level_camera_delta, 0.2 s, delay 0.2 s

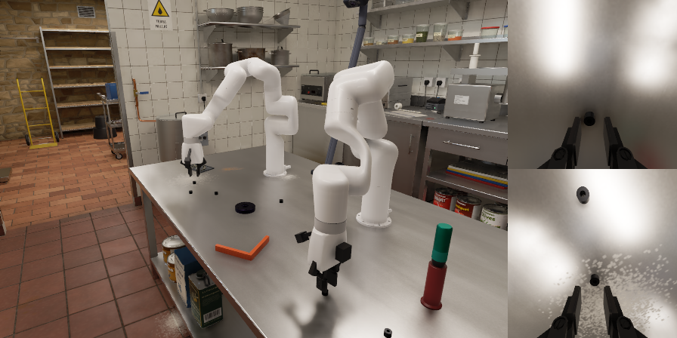R -306 518 1569, 1 100 0, -100 1 8, 30. L 179 539 727, 0 100 0, 78 0 62, 30. Camera 584, -1 31 95, 100 2 0

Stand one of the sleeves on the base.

R498519502500504500500 L500500500
